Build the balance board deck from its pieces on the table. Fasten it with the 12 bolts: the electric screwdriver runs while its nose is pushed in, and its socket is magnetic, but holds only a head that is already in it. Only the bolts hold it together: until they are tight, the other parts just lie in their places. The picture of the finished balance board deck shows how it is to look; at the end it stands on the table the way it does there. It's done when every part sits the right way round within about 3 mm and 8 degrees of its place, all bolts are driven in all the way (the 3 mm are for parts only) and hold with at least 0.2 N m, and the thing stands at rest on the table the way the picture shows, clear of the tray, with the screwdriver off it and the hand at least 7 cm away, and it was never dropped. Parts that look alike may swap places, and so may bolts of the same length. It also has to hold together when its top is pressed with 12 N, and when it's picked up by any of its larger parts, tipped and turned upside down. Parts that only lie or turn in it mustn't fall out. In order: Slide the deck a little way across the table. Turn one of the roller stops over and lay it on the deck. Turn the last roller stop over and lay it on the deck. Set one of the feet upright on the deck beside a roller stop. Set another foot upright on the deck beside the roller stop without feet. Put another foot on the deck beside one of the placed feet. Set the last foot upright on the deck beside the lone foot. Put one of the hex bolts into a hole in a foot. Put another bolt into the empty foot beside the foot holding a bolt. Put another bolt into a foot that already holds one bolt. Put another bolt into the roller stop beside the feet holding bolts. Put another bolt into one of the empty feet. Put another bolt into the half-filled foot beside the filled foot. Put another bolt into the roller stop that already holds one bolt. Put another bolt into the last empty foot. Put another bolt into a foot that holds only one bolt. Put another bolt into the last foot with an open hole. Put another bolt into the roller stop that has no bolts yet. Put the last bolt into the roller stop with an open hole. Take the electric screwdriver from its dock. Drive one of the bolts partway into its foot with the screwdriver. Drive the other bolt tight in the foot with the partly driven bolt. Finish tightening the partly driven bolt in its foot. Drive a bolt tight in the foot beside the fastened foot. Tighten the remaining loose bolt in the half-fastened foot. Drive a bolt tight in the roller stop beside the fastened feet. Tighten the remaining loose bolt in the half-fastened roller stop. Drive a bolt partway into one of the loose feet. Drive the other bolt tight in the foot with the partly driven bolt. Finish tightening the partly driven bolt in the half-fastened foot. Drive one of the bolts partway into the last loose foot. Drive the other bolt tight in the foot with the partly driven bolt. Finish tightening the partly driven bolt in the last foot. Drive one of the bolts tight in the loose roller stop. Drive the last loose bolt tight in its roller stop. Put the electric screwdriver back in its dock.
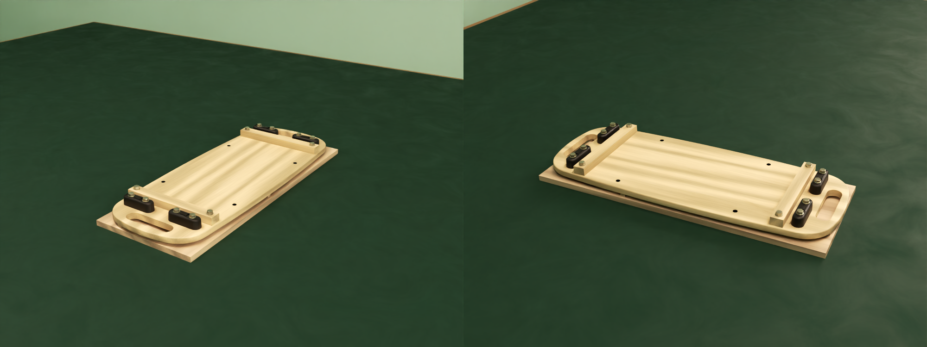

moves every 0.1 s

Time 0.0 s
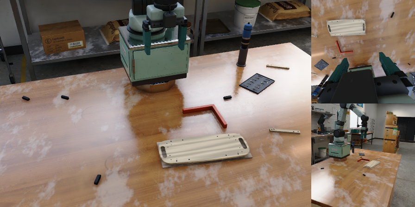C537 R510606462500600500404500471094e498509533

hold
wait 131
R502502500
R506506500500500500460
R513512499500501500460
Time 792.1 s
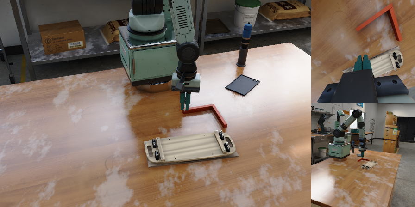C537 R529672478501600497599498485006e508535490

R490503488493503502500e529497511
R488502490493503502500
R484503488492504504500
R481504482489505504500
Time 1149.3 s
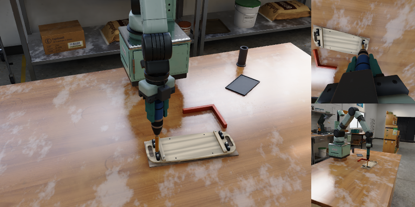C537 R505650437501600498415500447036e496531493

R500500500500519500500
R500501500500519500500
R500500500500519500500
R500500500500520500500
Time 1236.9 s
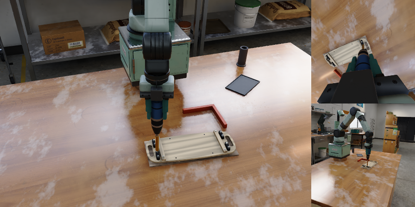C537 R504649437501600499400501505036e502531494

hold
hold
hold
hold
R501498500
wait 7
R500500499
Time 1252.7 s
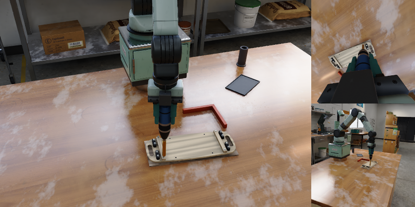C537 R510649431500600498400500504036e506534491

hold
hold
R500499500
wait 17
R500499499
hold
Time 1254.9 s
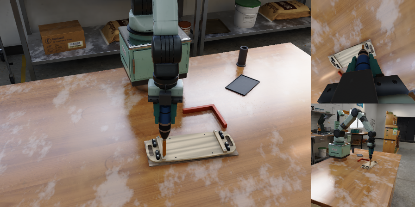C537 R510649431500600498400500504036e506533491

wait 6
R500500500
hold
R500501500
hold
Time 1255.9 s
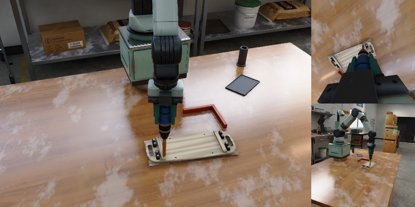C537 R510649431500600498400500504036e506534491

R500500500
R500500500
R500501500
hold
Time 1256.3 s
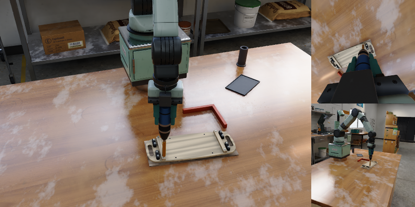C537 R510650431500600499400500504036e506534491

hold
hold
hold
hold
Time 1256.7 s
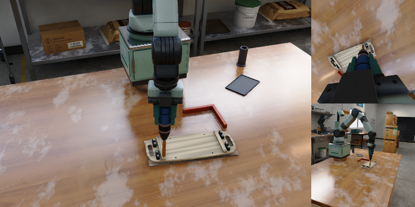C537 R510650431500600499400500504036e506534491

hold
hold
hold
hold
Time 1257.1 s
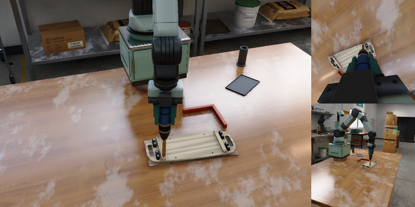C537 R510650431500600499400500504036e506534491

hold
R500500500500494500500
R500500500500486500500
R499500500500481500500
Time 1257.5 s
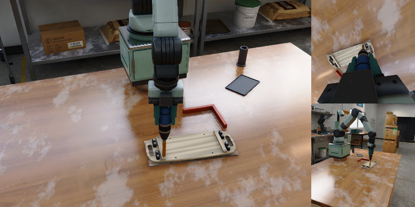C537 R510650431500600499400500499036e505534491

R499499500500480500500
R500499500499480499500
R500499500500481499500
R500500500500481500500
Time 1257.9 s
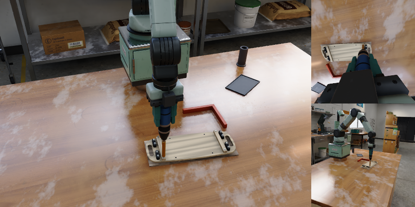C537 R510650431501600499405500468036e502534490

R500500500500481500500
R500500501500481500500
R500500500500480499500
R500500500500480500500
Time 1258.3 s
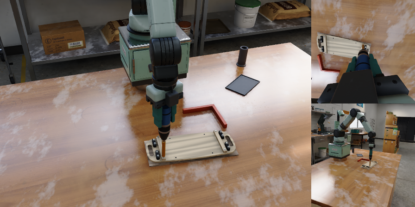C537 R510650431501600499416500446036e499534490

R500500500500481500500
R501501501500481500500
R500500501500481499500
R500500501500481500500
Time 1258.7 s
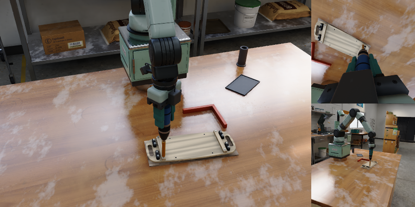C537 R510650431502600499437500423036e496534489

R500500500500480500500
R500500500500480500500
R500500500501481499500
R500500500500488500500
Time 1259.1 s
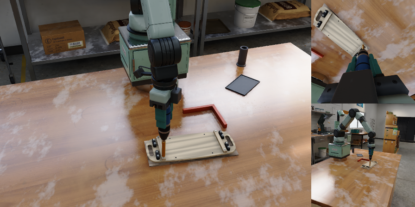C537 R510650432502600500461501408036e493535489

R501500501500494500500
hold
hold
R500500500
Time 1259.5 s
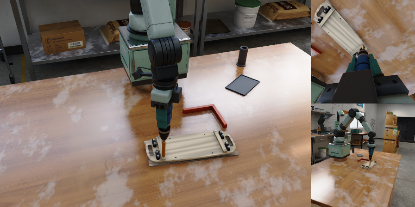C537 R510650432502600500466500406036e493535489

hold
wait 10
R500501500
R500502500
R500503500
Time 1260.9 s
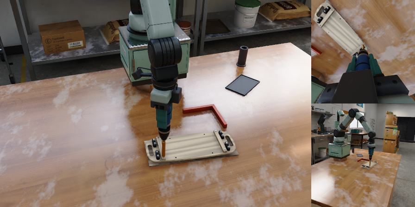C537 R510650432502600500466501406036e492535489

hold
hold
R500503501
hold
hold
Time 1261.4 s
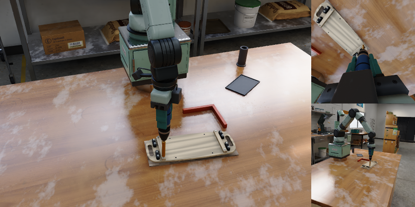C537 R510651432502600500466500406036e492535489

R500502500
hold
R500503500
hold
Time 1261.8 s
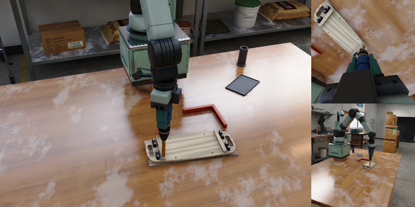C537 R510651432502600500466501406036e492535488

hold
hold
hold
hold
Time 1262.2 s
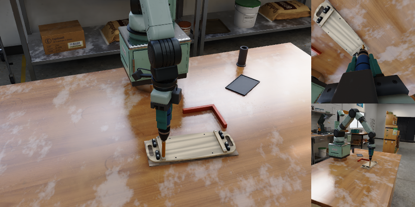C537 R510651432502600500466501406036e492536488

hold
hold
hold
hold
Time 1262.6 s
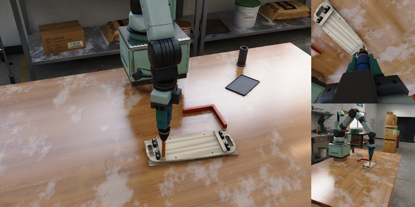C537 R510651432502600500466501406036e492536488

R500503501
R500504501
hold
R500503500
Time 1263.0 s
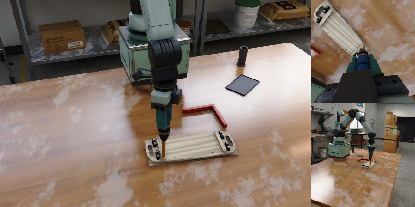C537 R510651432502600500466500406036e492536488

R500504500
hold
hold
hold
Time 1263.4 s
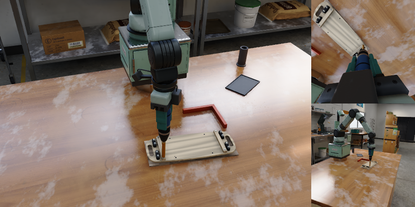C537 R510652432502600500466501406036e492536488

R500504500
hold
hold
R500504501
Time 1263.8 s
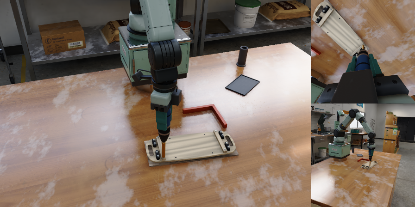C537 R510652432502600500466501406036e492536488

hold
hold
hold
R500504500
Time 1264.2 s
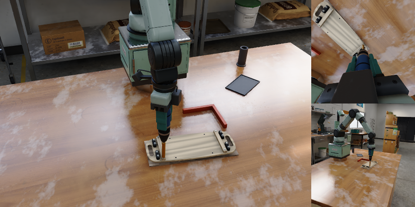C537 R510652432502600500466500406036e492536488

hold
hold
R500504501
hold
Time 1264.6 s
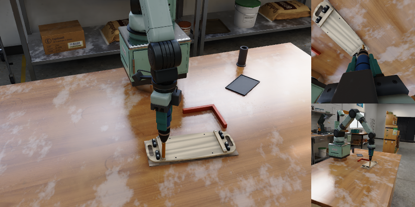C537 R510652432502600500466501406036e493536488

R500504500
R500504500
hold
hold
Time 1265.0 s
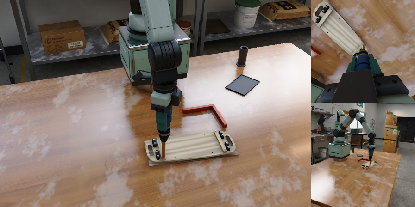C537 R510652432502600500466501406036e493536488

R500504501
hold
R500505500
R500504500
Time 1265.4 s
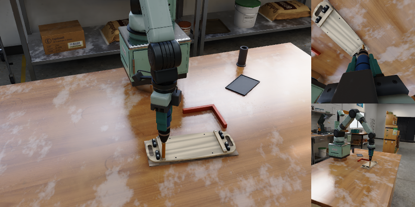C537 R510653432502600500466500406036e493536488

hold
hold
R500504501
hold
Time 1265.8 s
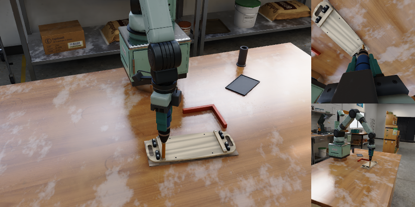C537 R510653432502600500466501406036e493536488

hold
R500505500
hold
R500504500
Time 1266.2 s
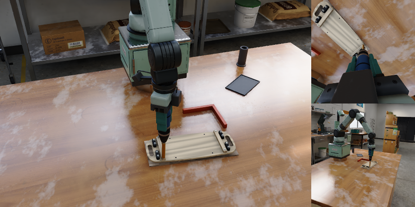C537 R510653432502600500466501406036e493537487

hold
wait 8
R500501501
R500499502499500500500
R499499507494500499500
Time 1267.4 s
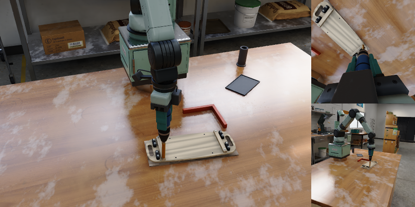C537 R510652432502600499466499406036e493536488

R499500513490500499500
R499502518486500499500
R499503520485500499500
R499505521484500499500
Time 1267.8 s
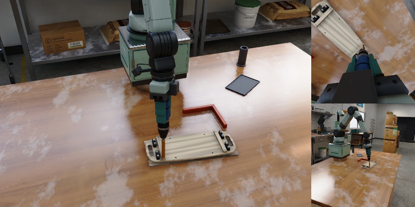C537 R510653439504597477465480408036e495528496

R499505521484501499500
R500505519486500499500
R500504515489500499500
R500500509494500500500
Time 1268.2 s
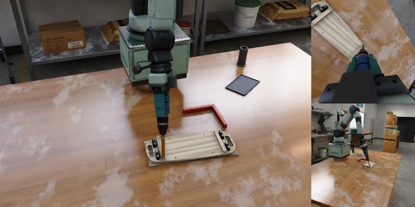C537 R509654447505590457465462415036e507525501

R500496503500500500500
R499490495505500500500
R499487491508500500500
R499488495507500501500
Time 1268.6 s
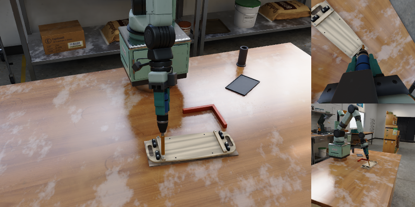C537 R509651445504594465465469412036e503524503

R500491502506500500500
R501493508508500500500
R500493509511500500500
R500493512514500501500
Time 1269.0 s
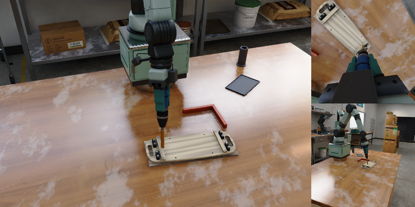C537 R509649448504597475465478409036e496522504

R499494514515500500500
R500495513514500500500
R499497511512500500500
R500499508508500500500
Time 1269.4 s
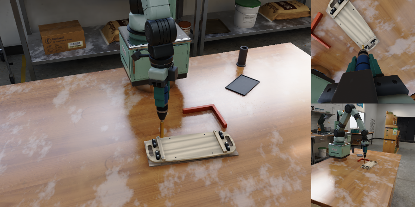C537 R509647453504600497465498406036e490523503

R499501505505500500500
hold
hold
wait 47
R498500501
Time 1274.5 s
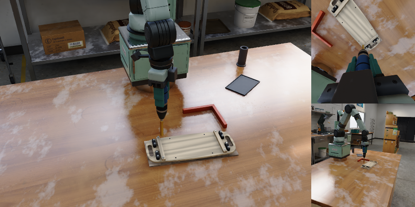C537 R509647454504600499465501406036e489524502

R496502501
R494503502
R494502501
R495501501
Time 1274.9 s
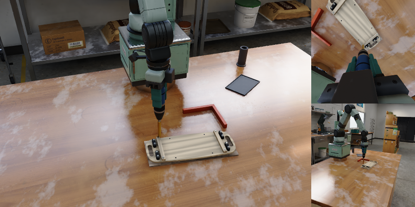C537 R507649455504600499465501406036e489524501

hold
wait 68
R499499499
R499498498
hold
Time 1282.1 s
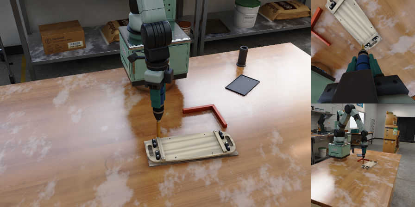C537 R506649454504600499465501406036e488525501

hold
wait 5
R500499501
hold
hold
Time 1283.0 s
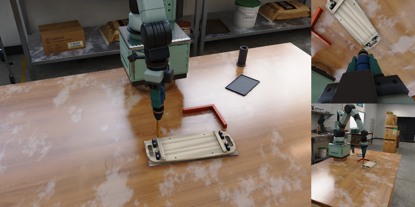C537 R506649454504600499465501406036e488524501

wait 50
R500500500
hold
R500500500
R500500500
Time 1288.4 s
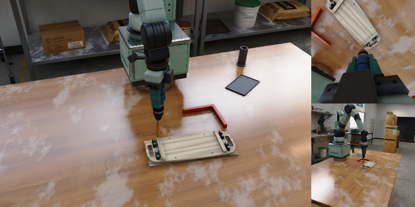C537 R506649454504600499465501406036e488525501

R500501500
hold
hold
R500500500
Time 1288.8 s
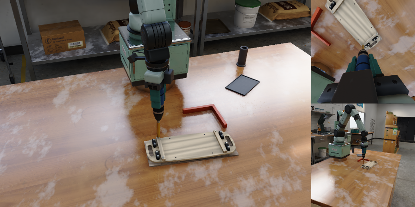C537 R506649454504600499465501406036e488525501

hold
hold
hold
hold
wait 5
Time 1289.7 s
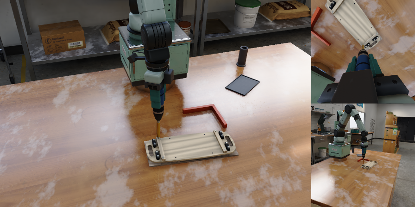C537 R506649454504600499465501406036e488525501

R500500500500505500500
R500500500500513500500
R500500501500518500500
R500500501500520500500
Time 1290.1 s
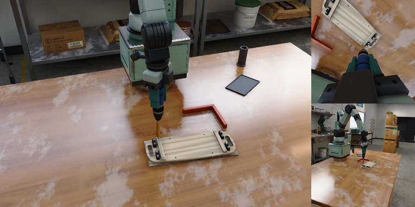C537 R506649454503600499451501413036e490524501

R500500501500520500500
R500500500500519500500
R500500500500519500500
R500500500500519500500
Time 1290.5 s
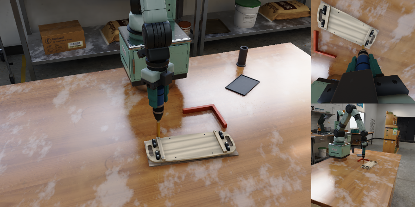C537 R506649454502600498427500432036e493524502

R500500501500520500500
R500500501500519500500
R500500501501519500500
R500500500501519500500
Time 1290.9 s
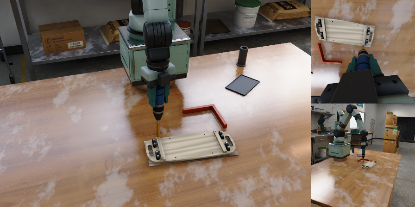C537 R506649455502600498411500455036e496523502

R500500500500520500500
R500500500500519500500
R500500500500519500500
R500500500500519500500
